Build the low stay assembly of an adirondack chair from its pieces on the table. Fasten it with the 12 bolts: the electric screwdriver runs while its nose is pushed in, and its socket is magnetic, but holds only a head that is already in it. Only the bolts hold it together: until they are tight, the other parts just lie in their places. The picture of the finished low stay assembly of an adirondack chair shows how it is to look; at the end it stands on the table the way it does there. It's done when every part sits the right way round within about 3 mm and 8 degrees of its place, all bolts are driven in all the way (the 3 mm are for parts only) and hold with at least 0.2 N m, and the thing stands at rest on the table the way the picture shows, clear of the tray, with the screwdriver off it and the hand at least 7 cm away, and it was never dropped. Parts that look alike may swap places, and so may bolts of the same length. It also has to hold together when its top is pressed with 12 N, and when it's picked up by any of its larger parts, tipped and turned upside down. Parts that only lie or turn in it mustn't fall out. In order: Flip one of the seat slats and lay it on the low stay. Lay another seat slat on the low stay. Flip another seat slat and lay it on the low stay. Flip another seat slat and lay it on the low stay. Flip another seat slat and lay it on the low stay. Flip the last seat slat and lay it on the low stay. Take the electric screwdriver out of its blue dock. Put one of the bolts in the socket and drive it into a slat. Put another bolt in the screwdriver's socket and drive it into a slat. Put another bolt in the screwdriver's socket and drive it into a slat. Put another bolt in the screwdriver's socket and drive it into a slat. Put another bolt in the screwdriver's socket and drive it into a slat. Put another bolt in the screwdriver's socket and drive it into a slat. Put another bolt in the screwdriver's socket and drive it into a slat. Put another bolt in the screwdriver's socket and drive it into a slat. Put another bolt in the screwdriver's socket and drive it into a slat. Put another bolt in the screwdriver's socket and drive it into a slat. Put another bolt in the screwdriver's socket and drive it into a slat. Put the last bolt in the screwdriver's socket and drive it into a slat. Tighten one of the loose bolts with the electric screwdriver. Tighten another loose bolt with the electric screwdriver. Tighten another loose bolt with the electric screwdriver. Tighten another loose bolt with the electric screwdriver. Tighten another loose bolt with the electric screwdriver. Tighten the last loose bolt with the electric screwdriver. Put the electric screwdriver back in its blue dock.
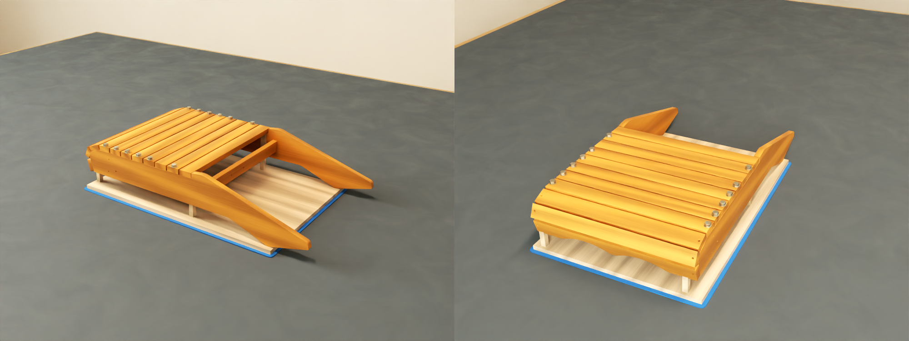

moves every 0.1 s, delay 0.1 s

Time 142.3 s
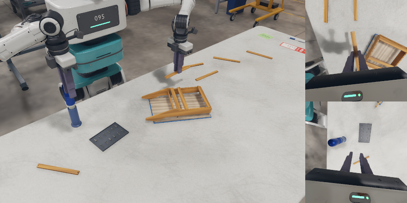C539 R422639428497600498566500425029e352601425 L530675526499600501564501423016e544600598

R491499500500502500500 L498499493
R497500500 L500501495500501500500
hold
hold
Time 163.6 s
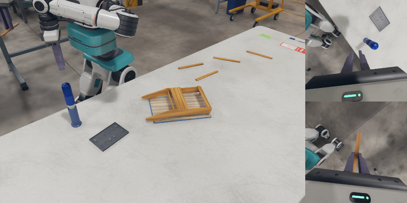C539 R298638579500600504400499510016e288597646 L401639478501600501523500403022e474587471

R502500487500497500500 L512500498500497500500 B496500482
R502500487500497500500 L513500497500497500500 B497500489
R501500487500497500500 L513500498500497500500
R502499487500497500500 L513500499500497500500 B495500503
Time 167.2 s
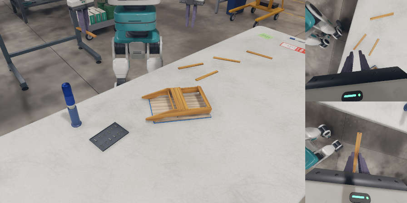C539 R413638559497600502437500422016e353595594 L554639589500600501594501465022e604594640

R507500495499498500500 L505500506 B552503577
R506500497 L503500505501499500500 B552504578
R504500499500499500500 L503500504501499500500 B552504578
B551504577
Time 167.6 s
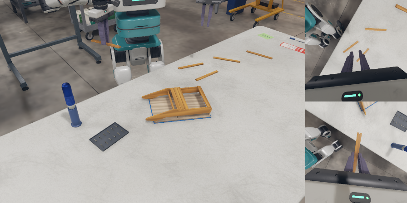C539 R447638525496600501459499409016e380595545 L576639591499600502600501491022e610595653

L500500500 B549504574
R497500501500501500500 L498500497500501500500 B546503569
R494499502499502500500 L498500494500502500500 B542502563
R491499501499502500500 L498500492500502500500 B538502557
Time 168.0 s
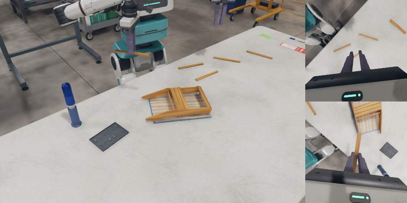C539 R480638504496600500479499402016e410595509 L593639594499600501599501511022e614594663

R489500501500503500500 L497500491500502500500 B533502549
R488500501500503500500 L498500489500503500500 B526501540
R485500501500504500500 L497499486500504499500 B520500530
R482499500500504499500 L496499484500504499500 B513500520
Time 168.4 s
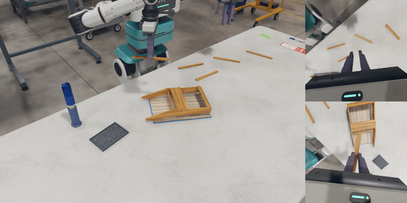C539 R496638495496600500487499401016e425595495 L601639594499600502598501519022e616593665

R482499499500504499500 L496500483500505500500 B506500509
R482500500500504500500 L497500484500505500500
R484500501500504501500 L497499486499504500500
R490500500 L498499490
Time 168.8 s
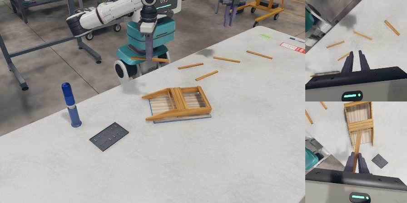C539 R492638494496600500482499402016e423596492 L602639588499600502599501514022e618591658

R496500499500501500500 L499500495
R499500500
hold
hold
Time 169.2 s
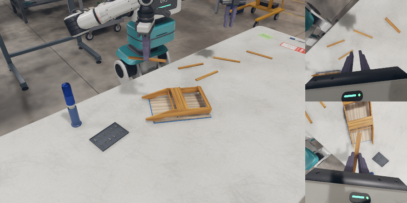C539 R491638493496600500481499402016e422597493 L601639586499600501599501514022e618590657

R500500500
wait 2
R502501500500501500500 L500498500
R508507499500506500500 L500490498500501500500
R516514497500512500500 L498487496500504500504
R522520496500517500500 L492503491500510500500
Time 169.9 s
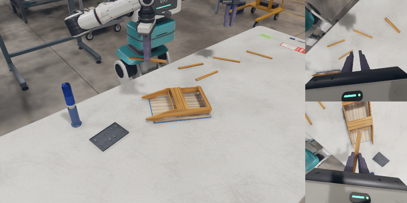C539 R492639493496600500477499403016e423597492 L601637586499600501599501513022e618590656

R527524495500520500500 L487523486500516500500
R531526494500522500500 L485536484500520500500
R532526493500522500500 L485540483500521500500
R531527493500522499500 L483542483500521500500
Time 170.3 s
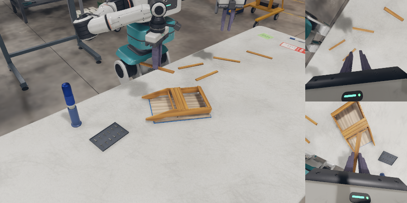C539 R504650492496600502450499413016e433599489 L597644581499600502600501492026e619591650

R530528494499522499500 L481542483499521500500e503511481
R529528494499522499500 L482542482499521500500
R529527495499522499500 L482543482500522501500
R530527495500522500500 L482542481500522501500
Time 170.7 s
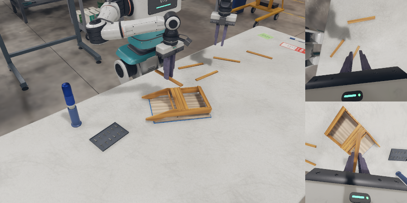C539 R518663489496600503421499438016e447604487 L588665573500600502590501456026e621599638

R531526495500522500500 L482539480499521500505
R529524496499521499500 L483539482499520500500e497514474
R525521496499518499500 L484538484499519500500
R520518495499515499500 L487533486499517500500
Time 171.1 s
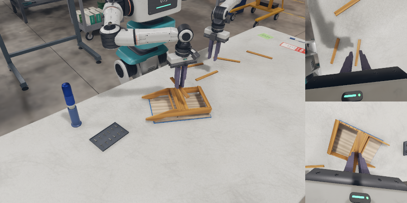C539 R531675488497600504406499467016e460609488 L581683565500600502571502430026e620606625

R517515496500512499500 L490526488499514500500
R513511498500509500500 L493518490499510500497
R509506499499506500500 L496511494499506500500
R504503500 L499505497
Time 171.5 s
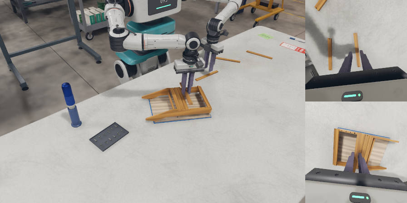C539 R538680487498600504401498483016e466612489 L577694560501600502557501418031e618610619

R501501500
hold
hold
hold
hold
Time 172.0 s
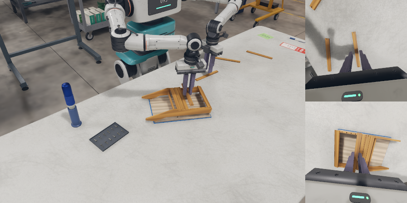C539 R539681487498600503401499484016e466612489 L577694560501600501556500417028e618610619

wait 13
R500502501
R499508502501500499500
R499512502501500498500
R499510501
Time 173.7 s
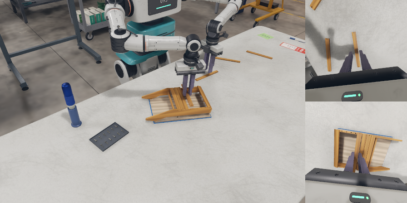C539 R538684487500600504401500484016e465614489 L577694560501600501556500417028e618610620

R500506500
R499504500
R499503500
R499502500
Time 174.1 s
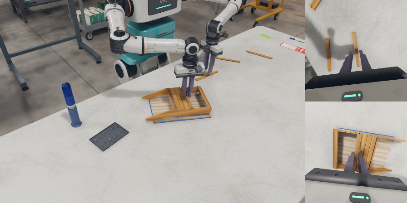C539 R538686487500600504401501484016e464615489 L577694560501600501556500417028e618610620

hold
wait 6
R500499500
R499498499
hold
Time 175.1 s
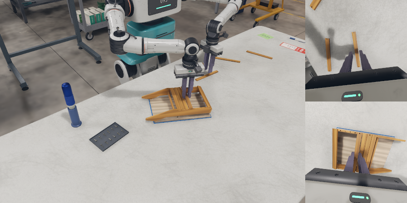C539 R538686487500600504401501484016e464614489 L577694560501600501556500417028e618610620

hold
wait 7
R499501500
hold
hold
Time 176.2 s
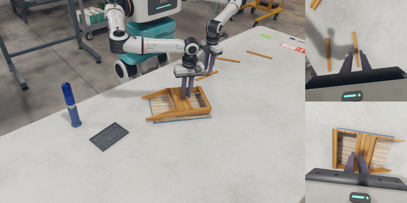C539 R538686487500600504401501484016e463615489 L577694560501600501556500417028e618610620

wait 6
R500500500500500500506
hold
hold
hold
hold
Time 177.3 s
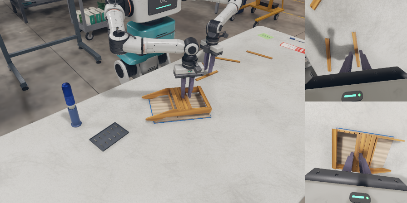C539 R538686487500600504401501484022e463615489 L577694560501600501556500417028e618610620

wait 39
L495502497
L488504492
L484507489500501500500
L484508488
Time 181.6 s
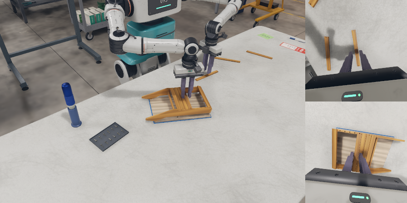C539 R538686487500600504401501484022e463615489 L574696557501600501556501417028e616612615

L488509490
L494510494
L497510498
L498510499
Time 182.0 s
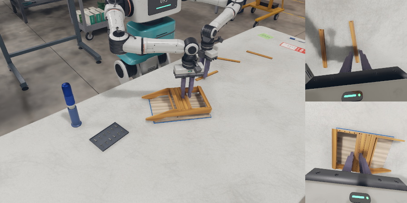C539 R538686487500600504401501484022e463615489 L570700554501600501555501417028e614614610

L499507499
hold
hold
hold
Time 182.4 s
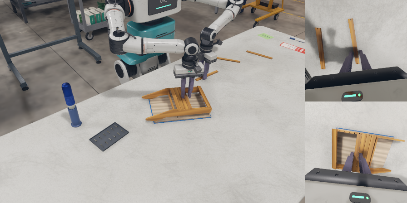C539 R538686487500600504401501484022e463615489 L569702554501600501555500417028e614615610

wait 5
L500500500500500500495
hold
hold
L500500500500500500495
hold
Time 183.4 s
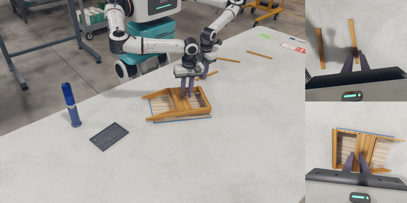C539 R538686487500600504401501484022e463615489 L569702554501600501555500417018e614615610

L500500500500500500495
hold
L500500500500500500495
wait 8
R500498500 L500499500
R500489500501499499500 L500492500
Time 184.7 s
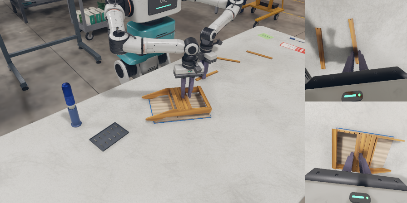C539 R538686487500600504401501484022e463614489 L569702554501600501555500417016e614615610

R501480501502497498500e496488498 L499484499500500501500
R503478507504490494500 L498476498498500504500
R505482513507482488504 L497473497495500507500
R506486517508477484500 L493473493492499511500e509491523
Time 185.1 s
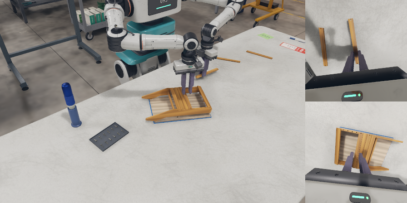C539 R539678489506599509404508473022e458611488 L569694553497600498555501417016e616612614

R506488518507476483500 L490475490489499514500
R507488519506476481500 L490477490488499516500
R507489519505476480500 L491478491488499517500
R506487518504477479500 L491477490487499517500
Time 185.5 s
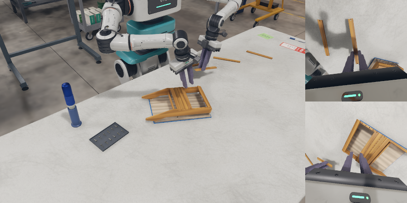C539 R541674496524594523422533447026e450613488 L565685549479596484556499417016e619611623

R505487518503477478500 L490477490487499517500
R505487518501478477500 L491476491488499517500
R506487518500480476500 L491475490488499517500
R505487518499481475500 L491475490487499517500
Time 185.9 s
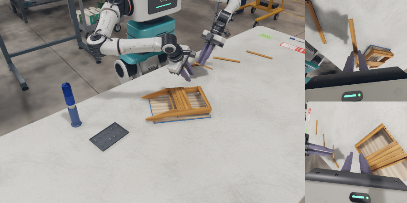C539 R544667505545580540464557426026e437620490 L560672544454581464558498419016e620615639

R504487518498482474500 L492475490487499517500
R504487518497483473500 L492473490488500517500
R503487518495484472500 L492472491488500517500
R503485517495486472500 L493472492488499517500
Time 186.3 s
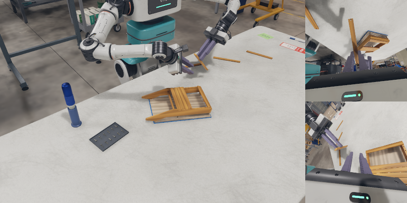C539 R547662513561560552509559420026e429627494 L556660540436559450560497420016e619620647

R504484517494488471500 L494472492488499517500
R505484517493490471500 L495473492488500517500
R504485517493491471505 L494474492488500516500
R504485516493492471500 L495476493488500515500
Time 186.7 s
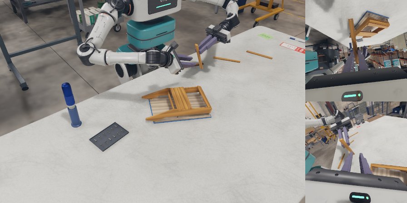C539 R549654520572536559545539420026e425637499 L554648536425531441561498421016e616628650

R504486515493494471500 L495478494490500514500
R503488513494497475500 L497482495492499512500e496516499
R502490511495498480497 L498487496494499509500
R501492508496499486500 L498490498495500506500
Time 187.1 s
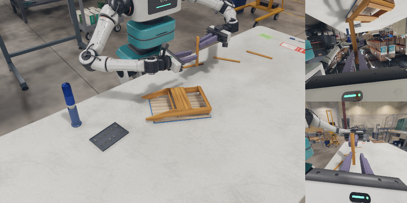C539 R551648526578512562561510421031e425648506 L552639533422508438562499422016e614635650

R501494505498500491500 L498493499497500504500
R500497503499500495500 L498497500498500503500
R500499501
L500500500
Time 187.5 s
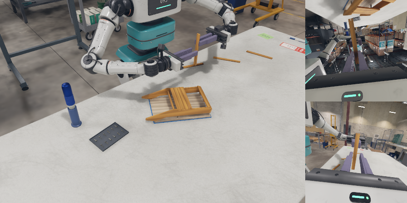C539 R551646528579504562562500421028e425651508 L551636533422500438562499422016e613637650

hold
hold
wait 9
R502501502
R506501506
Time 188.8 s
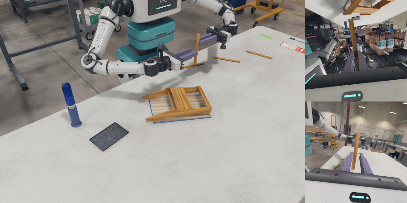C539 R551646528578504562562500422028e425651508 L551636533422500438562499422016e613637650

R508501508
R507500508500501499500
R505499506
hold
